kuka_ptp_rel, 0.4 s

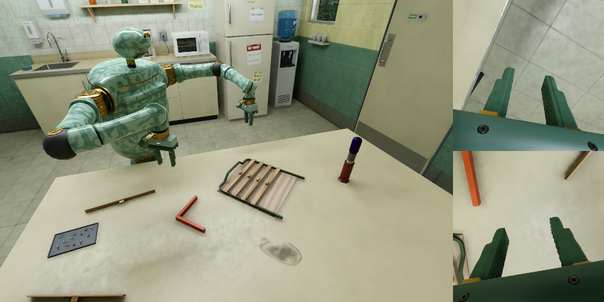R joints 99 57 -86 123 -127 114 109, 429 -237 172, 0 -1 -100, -98 -17 1, 50. L joints 103 52 -102 85 121 -95 118, 563 342 114, 1 0 -100, -84 55 0, 34. Torso joints 254. Base. Camera 976 -762 692, -38 74 -55, 90 44 -3

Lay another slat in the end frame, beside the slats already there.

R: PTP_REL {A1 -0.02, A2 1.84, A3 0.11, A4 0.02, A5 0.09, A6 0.03, A7 -0.34}
R: GRIP(70.3)
L: PTP_REL {A1 0.04, A2 -0.01, A3 -0.02, A4 0.08, A5 0.00, A6 -0.03, A7 0.10}
